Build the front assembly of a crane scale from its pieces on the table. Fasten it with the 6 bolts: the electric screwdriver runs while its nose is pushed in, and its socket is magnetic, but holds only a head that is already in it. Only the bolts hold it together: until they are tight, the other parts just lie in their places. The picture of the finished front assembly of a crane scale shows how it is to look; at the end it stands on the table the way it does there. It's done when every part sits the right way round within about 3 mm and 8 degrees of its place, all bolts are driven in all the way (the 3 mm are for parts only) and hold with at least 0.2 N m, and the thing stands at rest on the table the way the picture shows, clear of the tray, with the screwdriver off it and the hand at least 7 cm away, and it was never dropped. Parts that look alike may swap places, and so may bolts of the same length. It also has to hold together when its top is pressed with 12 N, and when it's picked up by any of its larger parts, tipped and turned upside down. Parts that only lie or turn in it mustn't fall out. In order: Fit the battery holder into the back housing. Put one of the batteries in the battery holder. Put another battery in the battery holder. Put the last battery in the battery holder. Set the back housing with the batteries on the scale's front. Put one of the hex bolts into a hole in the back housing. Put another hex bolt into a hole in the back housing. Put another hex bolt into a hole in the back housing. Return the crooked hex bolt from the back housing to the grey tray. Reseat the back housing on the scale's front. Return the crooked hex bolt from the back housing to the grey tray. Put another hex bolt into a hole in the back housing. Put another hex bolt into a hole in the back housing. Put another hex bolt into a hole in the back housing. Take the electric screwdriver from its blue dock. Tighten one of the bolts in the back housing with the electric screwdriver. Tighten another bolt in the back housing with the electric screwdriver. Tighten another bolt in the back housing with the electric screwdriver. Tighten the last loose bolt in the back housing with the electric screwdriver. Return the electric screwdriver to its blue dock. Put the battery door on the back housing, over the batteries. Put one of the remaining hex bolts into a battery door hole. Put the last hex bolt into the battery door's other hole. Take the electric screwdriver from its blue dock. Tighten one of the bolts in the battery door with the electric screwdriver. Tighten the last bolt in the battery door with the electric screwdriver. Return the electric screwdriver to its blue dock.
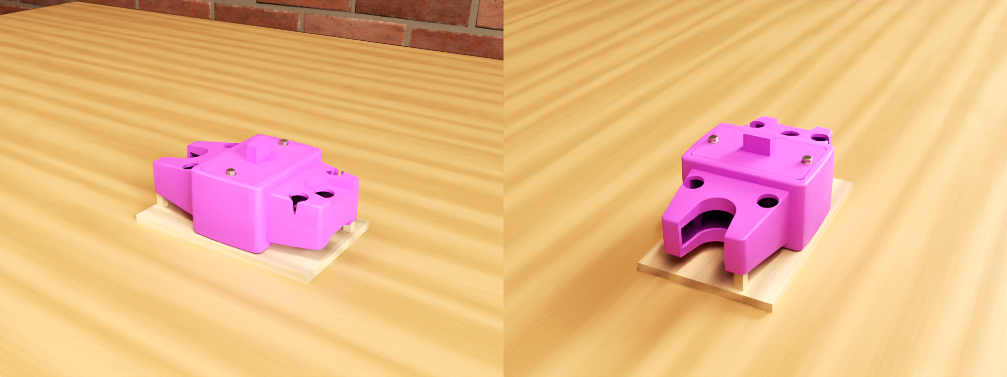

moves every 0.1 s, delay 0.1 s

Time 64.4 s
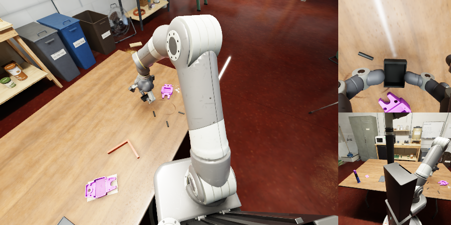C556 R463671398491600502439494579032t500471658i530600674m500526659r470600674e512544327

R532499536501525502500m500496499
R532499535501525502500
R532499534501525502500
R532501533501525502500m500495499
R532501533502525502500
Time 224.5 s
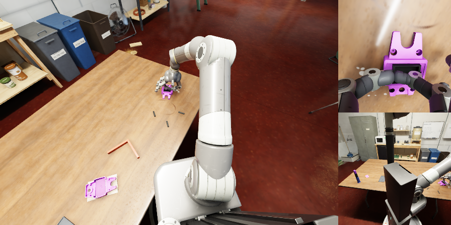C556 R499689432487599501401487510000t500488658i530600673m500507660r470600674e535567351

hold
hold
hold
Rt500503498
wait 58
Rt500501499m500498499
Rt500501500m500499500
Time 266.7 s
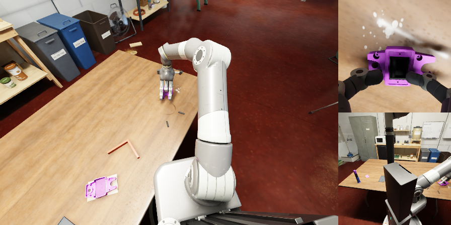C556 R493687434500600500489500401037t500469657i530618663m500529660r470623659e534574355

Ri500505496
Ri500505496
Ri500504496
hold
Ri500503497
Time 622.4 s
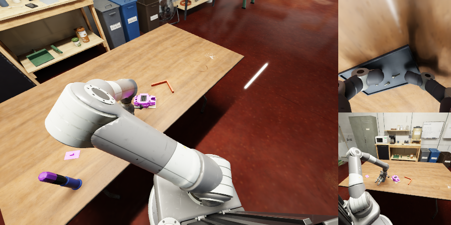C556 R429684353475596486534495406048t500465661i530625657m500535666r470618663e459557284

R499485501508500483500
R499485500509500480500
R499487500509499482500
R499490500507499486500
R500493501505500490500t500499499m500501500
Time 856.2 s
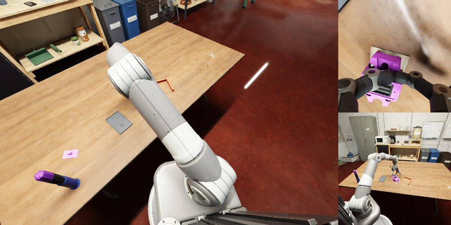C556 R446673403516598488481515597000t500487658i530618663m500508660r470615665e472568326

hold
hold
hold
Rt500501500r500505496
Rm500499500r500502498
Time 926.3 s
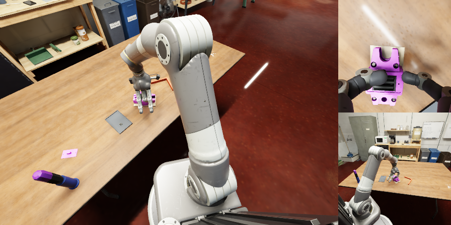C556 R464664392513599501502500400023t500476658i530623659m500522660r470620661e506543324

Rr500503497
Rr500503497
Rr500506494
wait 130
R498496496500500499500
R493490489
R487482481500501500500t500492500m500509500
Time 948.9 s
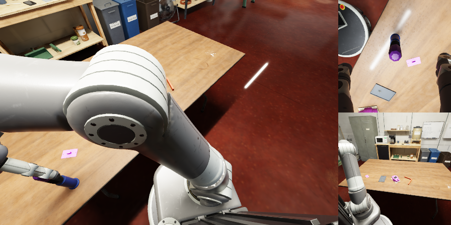C556 R388614276502600506403500523152t500407676i530590680m500591678r470619662e486535278

R500513499t500512500i500489498m500488500
R500521498t500511499m500489499
R499525499t500509499i500495497m500490499
R499526499t500508500i500492499m500489500
R500526500t500507500i500490499m500488500e496502498
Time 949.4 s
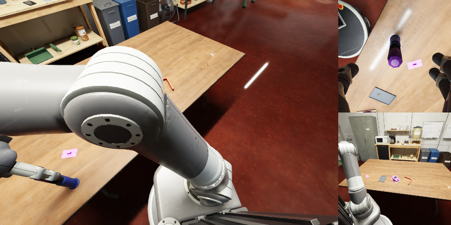C556 R388622276502600506403501523132t500420676i530577679m500576678r470619662e484536278

R501525499t500507500i500489500m500488500
R501525499t500507500i500488500m500488500
R500525500t500507500i500488500m500488500
R500524500t500508500i500488500m500488500
R500520500t500509500i500488500m500488500
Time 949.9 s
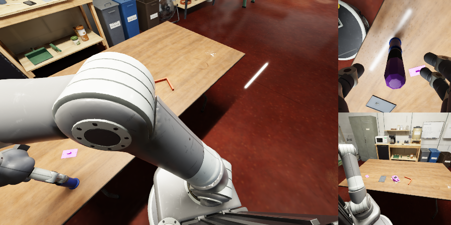C556 R388638275502600506403501523101t500432676i530558678m500556678r470619662e480538278

R501514501t500510500i500489500m500495500
R500508501t500510500i500495500m500496500
R500503500t500510500i500496500
Rt500510500i500498500
Rt500500499i500497500m500497500
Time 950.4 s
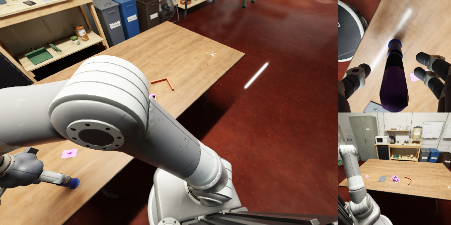C556 R388644276502600506403501523078t500445676i530547678m500547678r470619662e479539279

Rt500507499i500491499m500490499r500503497
Rt500517497i500483497m500482497r500501500
Rt500529495i500476495m500476495r500497502
Rt500529494i500476495m500477495r500494504
Rt500524494i500479496m500480496r500492506
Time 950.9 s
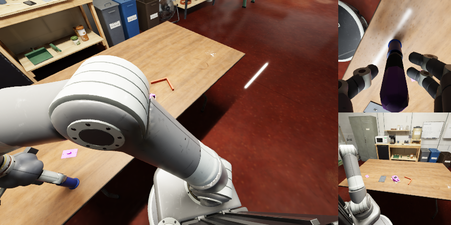C556 R388644276502600506403500523035t500467673i530525674m500525674r470616664e479539279

Rt500518495i500483497m500482497r500492505
Rt500517495i500488498m500479495r500492505
Rt500518495i500490498m500477493r500492505
R501501500t500519494i500490497m500476492r500492505
Rt500520493i500489497m500476492
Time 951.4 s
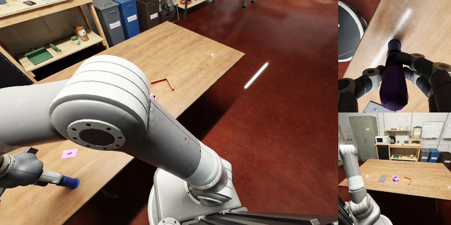C556 R388644276501600506403500523023t500475673i530511674m500521676r470604672e479539279

Rt500521492i500489496m500475491
Rt500522492i500489496
Rm500475491
hold
hold
Rm500474490
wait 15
Rt500521492m500474489
hold
hold
hold
hold
Rm500473489
hold
hold
hold
hold
hold
hold
hold
hold
Ri500490496
hold
R501497500
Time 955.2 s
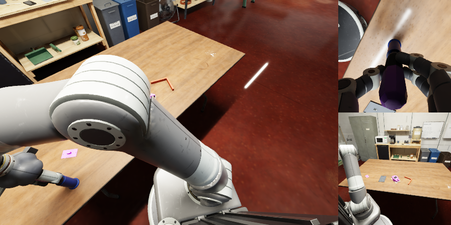C556 R388643276501600506403500523023t500475674i530510675m500521677r470600675e479538279

R500486499
R500473499500500500500
R500462500m500473488
R500460501
R501461501
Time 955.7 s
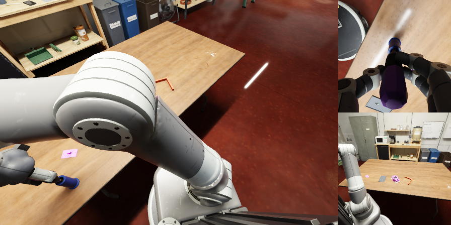C556 R388631276501600506403500523023t500474674i530510675m500520677r470600675e483536278

R503461502
R504462504500501500500
R508471514500502500500
R514482529499504500500
R519491540499505500500
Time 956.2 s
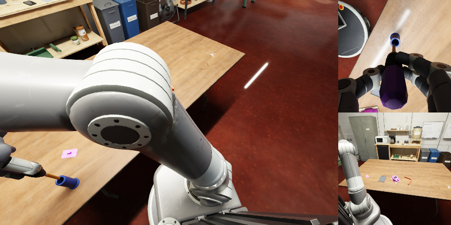C556 R391613280501600506403500525023t500474674i530510675m500520677r470600675e490533279

R521496545499506500500
R522497545499506500500
R524497545499506500500
R525497544499506500500
R524498543499506500500
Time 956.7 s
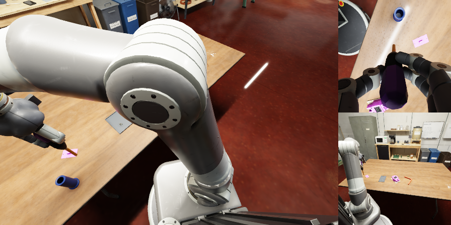C556 R403611305501600503407500536022t500474674i530510675m500520677r470600675e500529282

R523499543499506500500i500491496
R523499545499506499500
R523498545500506499500
R523499545500506500500
R523500545500506500500
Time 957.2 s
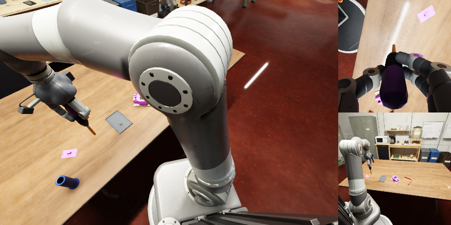C556 R416611330501600501412501547022t500474674i530510675m500520677r470600675e504528287

R523501546500506499500m500473487
R522502545501506499500t500521492
R521504544501506500500
R522505544501506500500
R522505544501506499500
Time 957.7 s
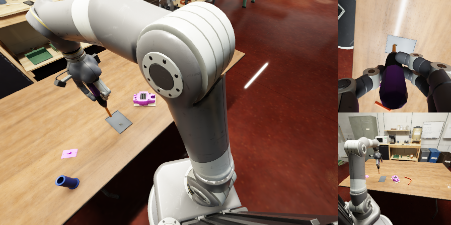C556 R428613356502600501418501557022t500474674i530509675m500520677r470600675e504530294

R522505544501506499500
R523505545501505499500
R524506546501506499500
R523507545501506499500m500473487
R522509542501505499500
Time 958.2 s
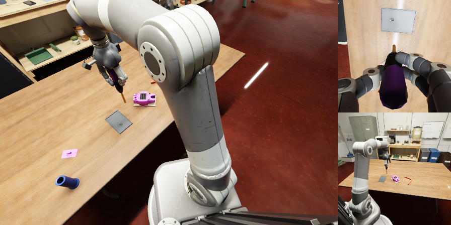C556 R441617381504600502425502566022t500474674i530509675m500520677r470600675e502535305

R521511539501505499500e493511518
R516515529501504499500
R509521516
R504521507501501500500
R502515501m500472487
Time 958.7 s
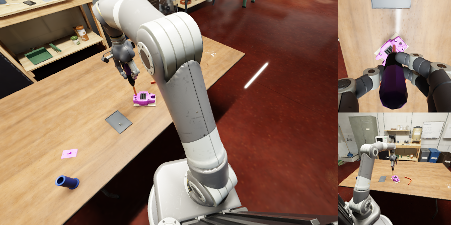C556 R449626397506600502429503571022t500474674i530509675m500520677r470600675e499540313

R500507499
hold
R500499499i500492497
hold
hold
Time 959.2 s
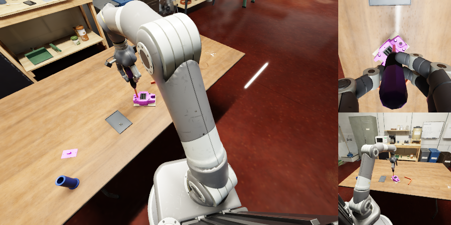C556 R449630397506600503430502571022t500474674i530509675m500520677r470600675e499539313

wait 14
Rm500472486
hold
hold
hold
hold
hold
hold
hold
hold
hold
hold
hold
hold
Rt500521493
hold
hold
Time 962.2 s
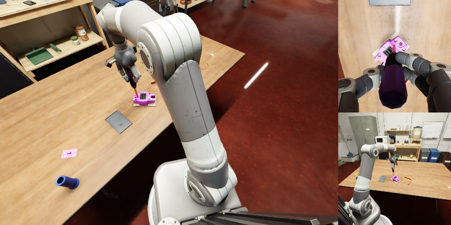C556 R449630397506600503430502571022t500474674i530509675m500519677r470600675e499539313

Rt500521492m500472486
hold
hold
hold
hold
hold
hold
hold
hold
hold
hold
hold
hold
hold
hold
hold
hold
Ri500493497
hold
hold
hold
hold
hold
hold
hold
hold
hold
hold
hold
hold
hold
hold
hold
hold
hold
hold
hold
hold
Rm500471486
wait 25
Ri500494498
hold
hold
hold
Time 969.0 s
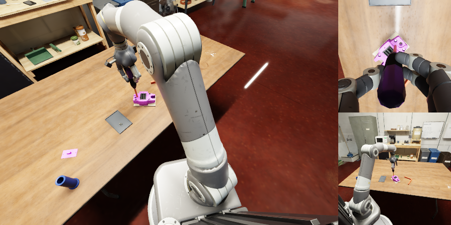C556 R449630397506600503430502571022t500474675i530509675m500519677r470600675e499539313

hold
hold
hold
hold
hold
hold
Rm500471485
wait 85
R501499500500500501500
R505500498500500506500
R510501496499501512500
R515502495498500515500
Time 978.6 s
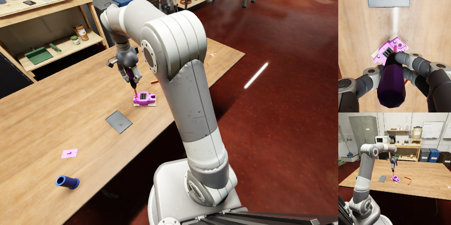C556 R451630396497600502430496571022t500474675i530509675m500519677r470600675e503537311

R516504495498499516500
R512505496499500512500
R508506498500501507500
R503504500500500503500i500494497
hold
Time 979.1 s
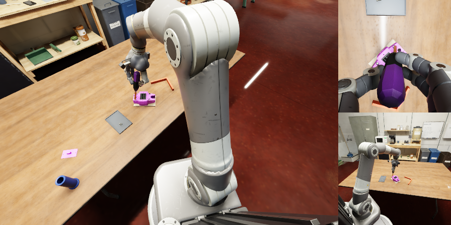C556 R456634394479598501432485571022t500474675i530509675m500519677r470600675e512533309

hold
R500499499
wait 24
R501499499
R501501498
R500503499
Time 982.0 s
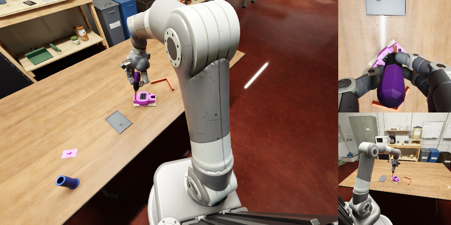C556 R456634394479598501431485571022t500474675i530509675m500519677r470600675e512533309

R501502500
R503500500
R504499499
R503498500
R498498500500500497500
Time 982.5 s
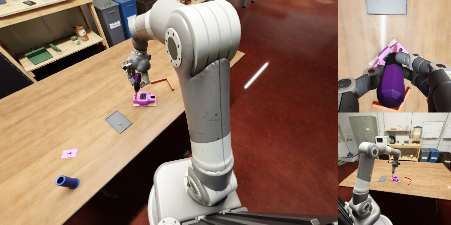C556 R457635394479598501431485571022t500474675i530509675m500519676r470600675e512533309

R493498500500500494500
R490498499500500493500
R491498499500500493500
R491498500500500494500
R491499500500500494500
